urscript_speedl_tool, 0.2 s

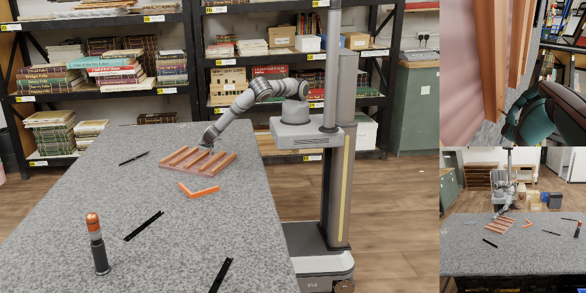R -93 703 1813, 38 64 67, -87 0 49, 0, tips 15 33 90, 16 44 92, 6 37 58. Base. Camera 743, -2 36 93, 100 6 0

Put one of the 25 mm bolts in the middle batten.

speedl(in_tool([-0.018, 0.000, -0.004, 0.00, 0.00, 0.00]), a=5)
rq_move(255)
set_thumb([0.000, 0.000, 0.000])
set_index([0.000, 0.000, 0.000])
set_middle([0.000, 0.000, 0.000])
set_base([0.000, 0.000, 0.00])
